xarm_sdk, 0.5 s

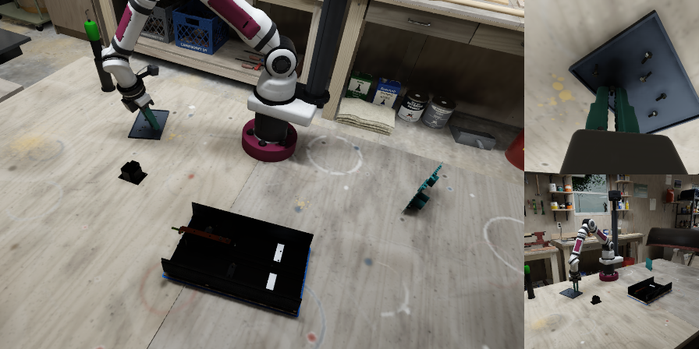R 104 -344 785, -28 9 -96, -33 -94 0, 6. Camera 760 214 1432, -67 -20 -72, -36 93 8
arm.set_servo_cartesian([103.8, -343.8, 785.5, 179.9, 16.9, -19.3])
arm.set_gripper_position(66)

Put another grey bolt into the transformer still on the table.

arm.set_servo_cartesian([96.8, -349.6, 780.4, 179.7, 17.3, -3.1])
arm.set_gripper_position(0)
